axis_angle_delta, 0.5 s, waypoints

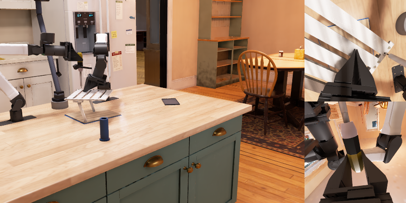R 191 37 307, 37 93 -9, -93 37 -1, 27. L 262 7 148, -20 -27 -94, -88 47 6, 2. Camera 1772 -1031 548, -67 70 -25, 72 69 0

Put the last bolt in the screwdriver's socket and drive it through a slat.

right position: 0.1 0.3 -1.0; rotation: -0.93 0.36 0.00 1.5; gripper: 1.7
left position: 0.0 0.0 0.0; gripper: 0.2
